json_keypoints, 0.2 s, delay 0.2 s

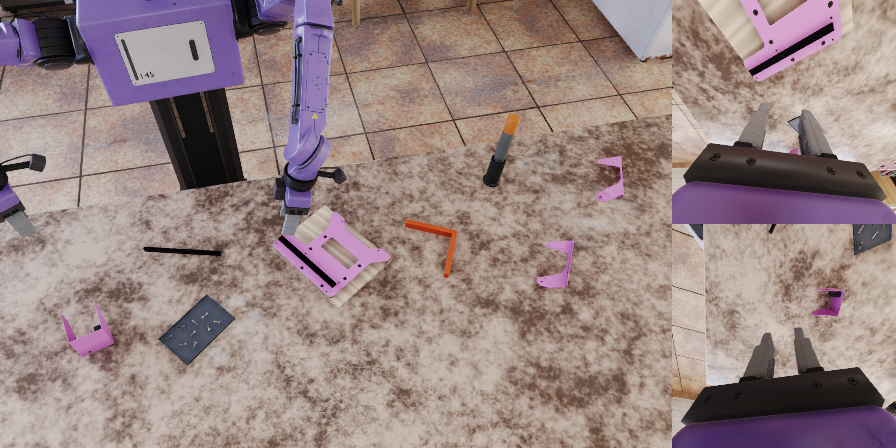R 500 -329 1048, 0 0 -100, 91 42 0, 30. L 557 185 946, 5 -26 -96, 99 -13 9, 44. Base. Camera 1258 108 1932, -55 15 -82, 26 97 0
{"right": {"points": [499.7, -329.1, 1168.1, 477.4, -339.5, 1048.0, 522.6, -318.4, 1048.1]}, "left": {"points": [550.1, 216.6, 1061.9, 588.0, 180.6, 949.3, 525.3, 189.1, 943.4]}, "base": [0.0, 0.0, 0.000]}

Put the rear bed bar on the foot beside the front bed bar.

{"right": {"points": [499.5, -329.1, 1168.2, 477.3, -339.4, 1048.1, 522.5, -318.3, 1048.3]}, "left": {"points": [524.4, 206.4, 1072.6, 564.6, 173.5, 959.9, 507.3, 146.6, 965.2]}}
